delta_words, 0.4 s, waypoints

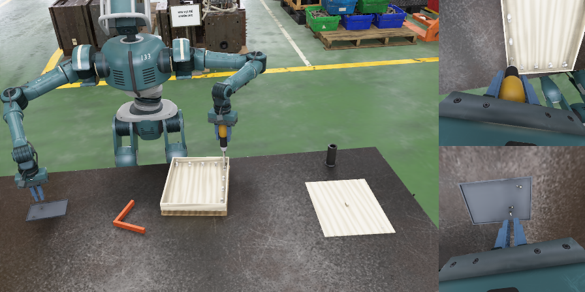R -763 988 1179, -1 100 0, -94 -1 -33, 10. L -19 842 1345, -1 100 -2, -94 0 35, 36. Base. Camera 1035, -2 55 84, 100 4 0

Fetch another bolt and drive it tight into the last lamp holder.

R right 0 open 1 L left 1 down 7 near 1 tipaway 0 close 36 B500500500
